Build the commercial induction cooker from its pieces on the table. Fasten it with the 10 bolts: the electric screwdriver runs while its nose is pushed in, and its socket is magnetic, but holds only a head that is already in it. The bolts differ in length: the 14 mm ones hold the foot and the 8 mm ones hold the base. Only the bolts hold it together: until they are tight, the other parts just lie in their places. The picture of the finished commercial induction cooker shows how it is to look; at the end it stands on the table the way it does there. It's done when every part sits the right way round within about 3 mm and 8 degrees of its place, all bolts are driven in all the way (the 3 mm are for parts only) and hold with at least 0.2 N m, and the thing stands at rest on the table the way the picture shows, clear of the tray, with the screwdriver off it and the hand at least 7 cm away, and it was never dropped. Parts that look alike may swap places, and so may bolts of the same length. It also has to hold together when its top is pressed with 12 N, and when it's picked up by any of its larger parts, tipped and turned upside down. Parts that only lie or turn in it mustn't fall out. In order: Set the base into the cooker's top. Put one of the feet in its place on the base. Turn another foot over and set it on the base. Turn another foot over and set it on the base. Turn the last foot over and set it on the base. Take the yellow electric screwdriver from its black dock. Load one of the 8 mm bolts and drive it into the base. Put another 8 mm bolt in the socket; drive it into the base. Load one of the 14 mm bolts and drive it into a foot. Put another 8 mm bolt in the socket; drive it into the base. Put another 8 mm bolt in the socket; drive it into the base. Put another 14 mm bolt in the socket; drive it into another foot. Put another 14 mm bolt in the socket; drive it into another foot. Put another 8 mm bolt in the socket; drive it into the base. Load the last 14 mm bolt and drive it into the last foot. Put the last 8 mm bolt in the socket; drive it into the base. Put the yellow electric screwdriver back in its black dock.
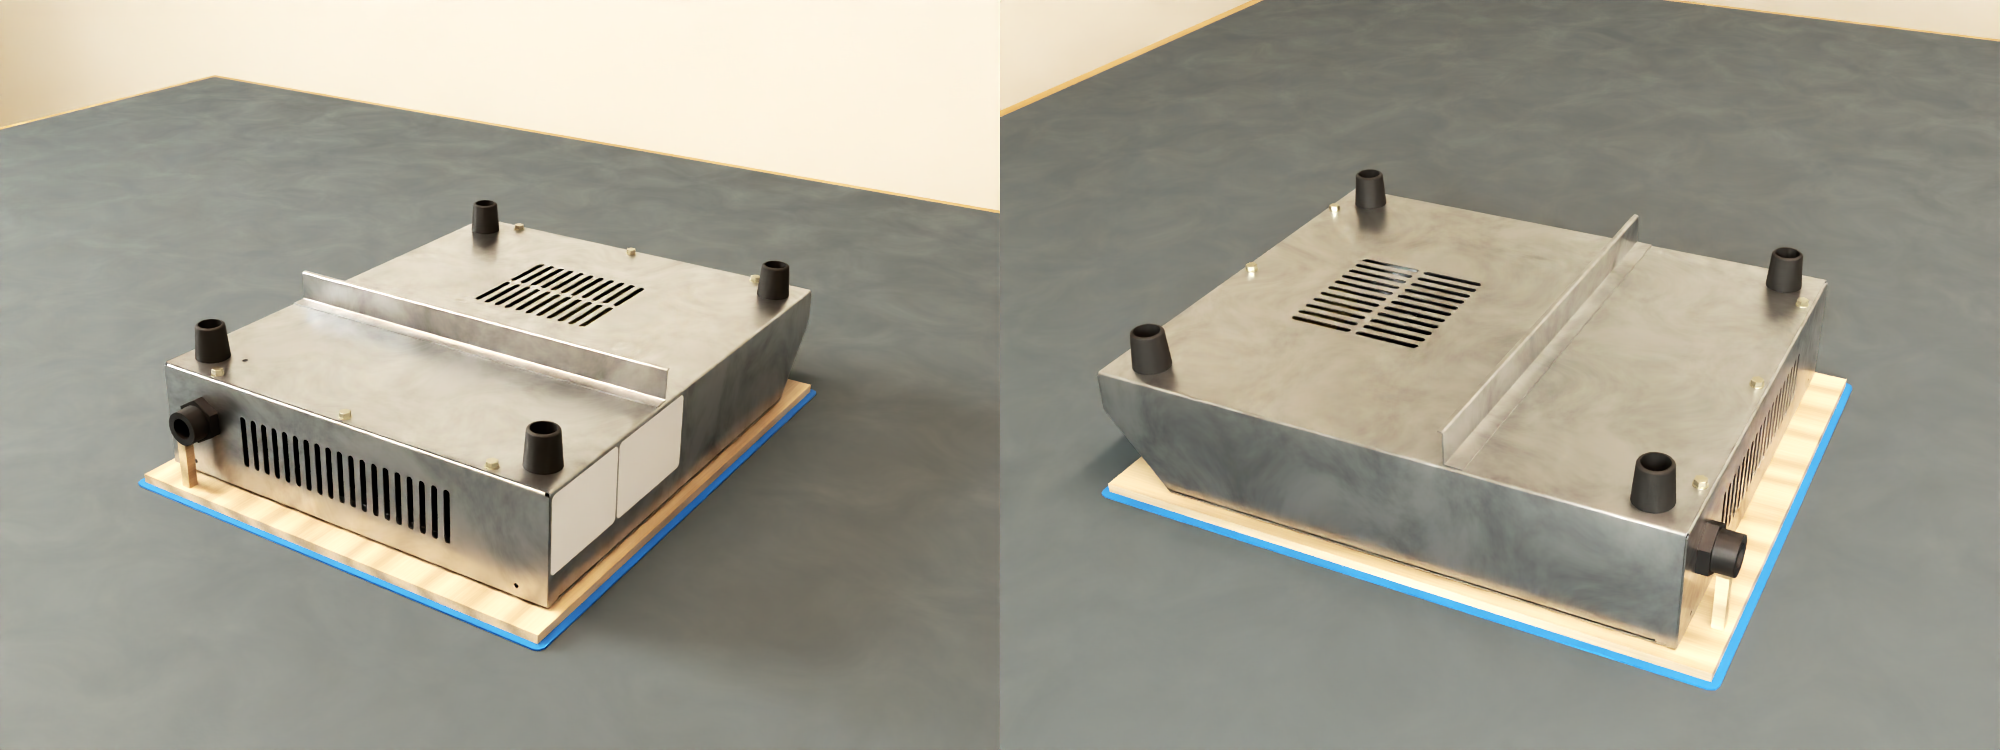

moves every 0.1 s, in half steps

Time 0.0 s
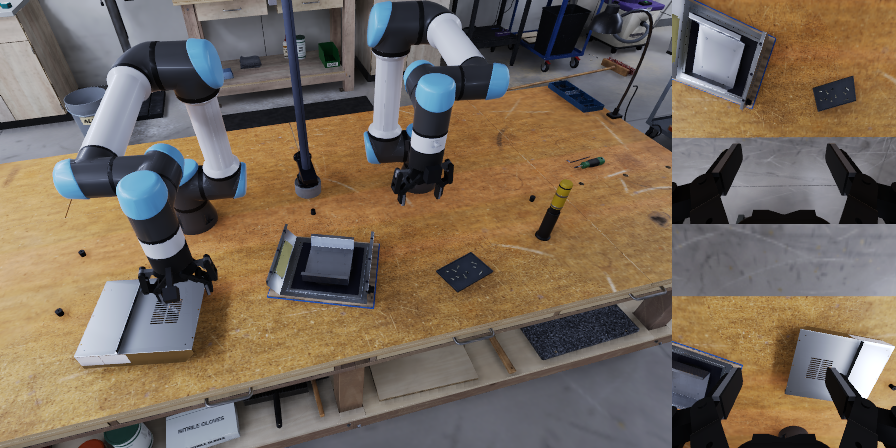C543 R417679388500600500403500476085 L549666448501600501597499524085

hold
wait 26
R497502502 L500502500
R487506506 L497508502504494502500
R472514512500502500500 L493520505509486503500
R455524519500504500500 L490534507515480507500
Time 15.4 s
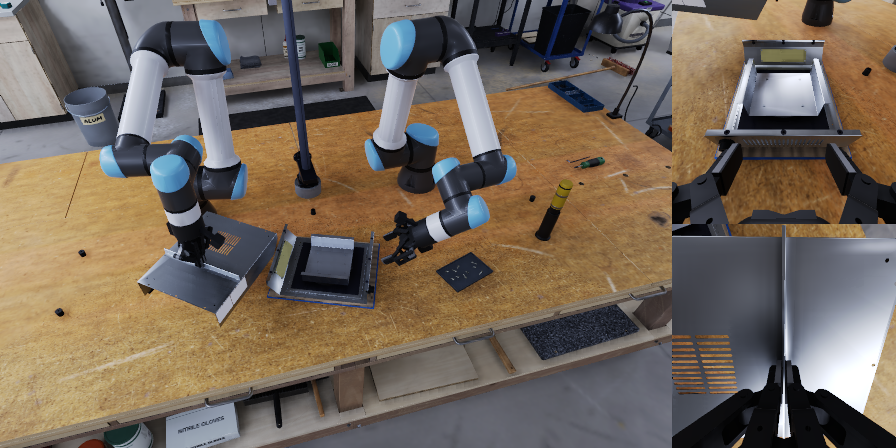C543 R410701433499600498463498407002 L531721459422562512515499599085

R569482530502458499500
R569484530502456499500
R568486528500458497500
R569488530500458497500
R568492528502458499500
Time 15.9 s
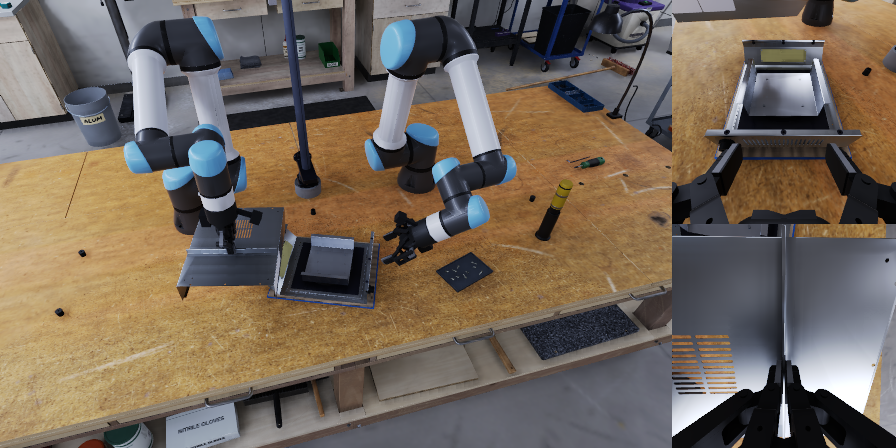C543 R429698441500600498504498400002 L531721459422562512515499599085

R568494528502458499500
R571494528502456499500
R570494524502458499500
R570498524502458499500
R572502523502458499500
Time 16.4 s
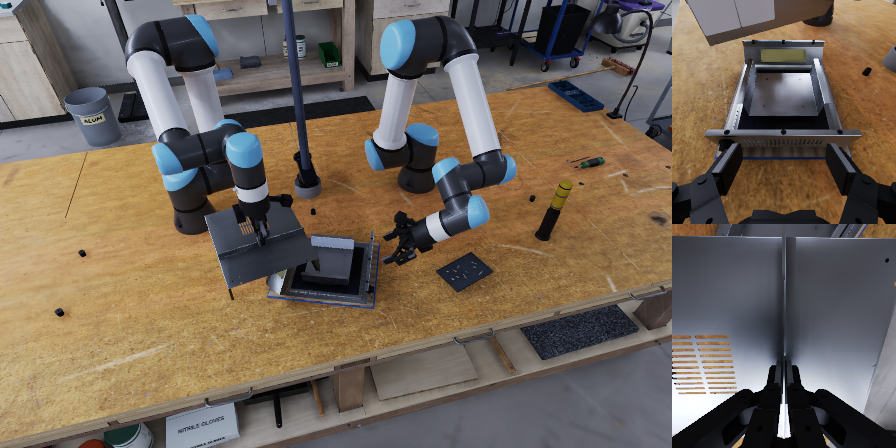C543 R449698448500600498544498410002 L531721459422562512515499599085

R572504523502458499500
R572504526502458499500
R569504525500458497500
R570506524502456499500
R570510524502458499500
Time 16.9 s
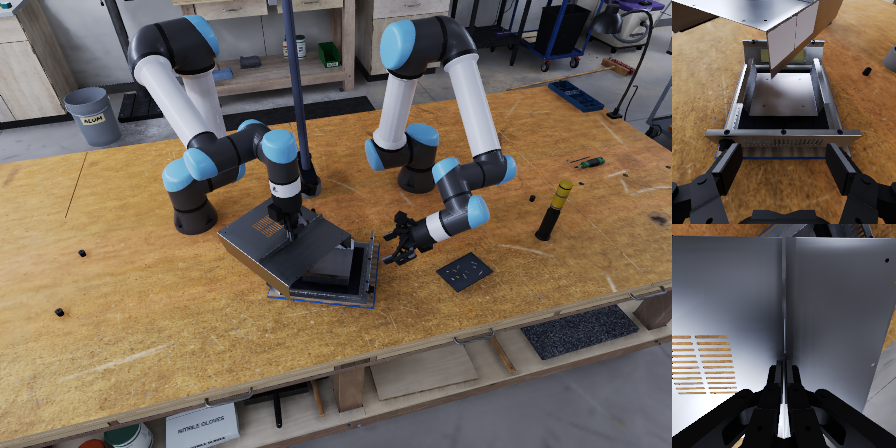C543 R469700454501600499578498437002 L531721459422562512515499599085

R572512526502458499500
R569512525502458499500
R569516525500458500500
R566522525500460500500
R562524523500464500500
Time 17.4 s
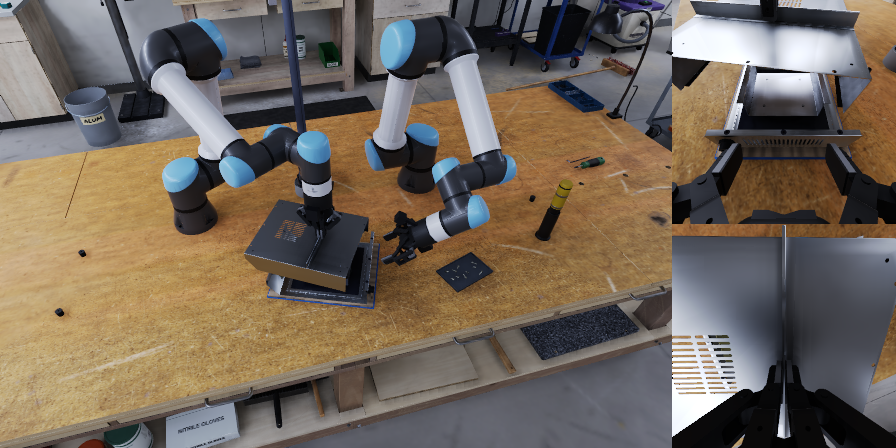C543 R487706461502600499596498472002 L531721459422562512515499599085

R549524517502470499500
R534520513502480499500
R517514507500490500500
R506504501500496500500
R500500500
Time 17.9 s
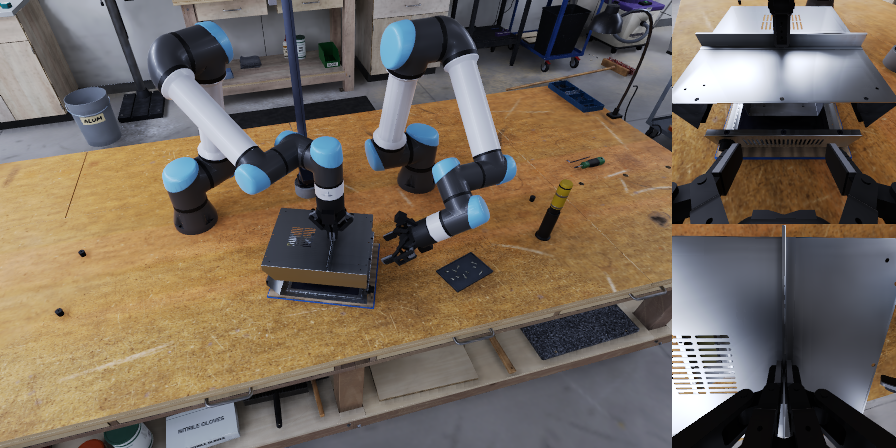C543 R494710463503600500599497486002 L531721459422562512515499599085

hold
hold
hold
R500496500500500503500
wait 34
R500498500
